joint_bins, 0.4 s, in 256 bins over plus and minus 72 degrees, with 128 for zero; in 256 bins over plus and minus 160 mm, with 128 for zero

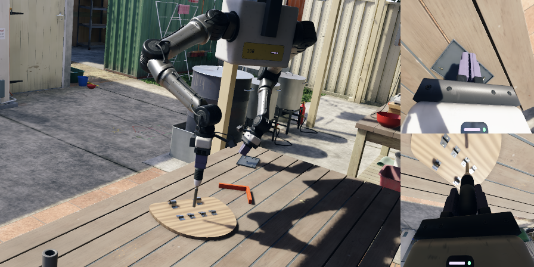R joints 55 60 -83 87 73 -66 -31, 485 -423 230, 0 0 -100, 87 -49 0, 31. L joints -53 6 -22 105 17 -49 89, -38 61 53, -5 -45 -89, -99 14 -2, 2. Torso joints 570. Base. Camera 1803 -1072 801, -86 41 -30, 39 91 13

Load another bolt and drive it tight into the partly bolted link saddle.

128 128 128 128 128 128 128 0 151 140 115 132 135 109 108 7 128 128 128 128
